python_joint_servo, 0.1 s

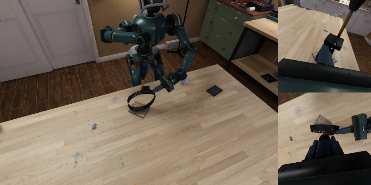R joints 119 38 -103 69 -71 103 -145, 536 -273 1088, 0 0 -100, 9 100 0, 38. L joints 75 -3 -77 45 -48 43 -70, 578 -209 941, 5 -94 -34, -100 -5 0, 0. Torso joints 324. Base. Camera 1222 -570 1691, -64 26 -72, 37 93 0
right.servo_j([2.077, 0.662, -1.790, 1.199, -1.237, 1.803, -2.523])
right.gripper.move(0.038)
left.servo_j([1.311, -0.053, -1.350, 0.794, -0.839, 0.753, -1.217])
left.gripper.move(0.000)
torso.move(0.324)
base.move(0.000, 0.000, 0.000)

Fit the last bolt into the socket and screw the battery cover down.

right.servo_j([2.069, 0.665, -1.791, 1.204, -1.237, 1.797, -2.522])
right.gripper.move(0.028)
left.servo_j([1.311, -0.055, -1.349, 0.789, -0.839, 0.755, -1.218])
